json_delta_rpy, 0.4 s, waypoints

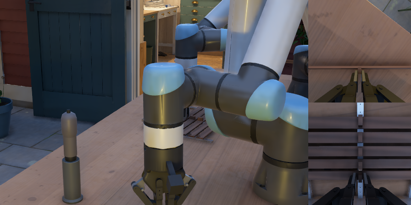R 436 30 40, -2 1 -100, 13 99 1, 15. L 267 703 49, -4 4 -100, 82 57 -1, 7. Camera 13 1418 513, 35 -89 -29, -93 -37 1

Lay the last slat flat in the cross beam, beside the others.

{"right": {"position": {"x": 0.0, "y": 0.1, "z": 0.1}}, "left": {"position": {"x": -7.8, "y": 11.6, "z": 2.4}, "rotation": {"roll": -21.4, "pitch": -14.6, "yaw": 2.8}, "grip": 0.00}}
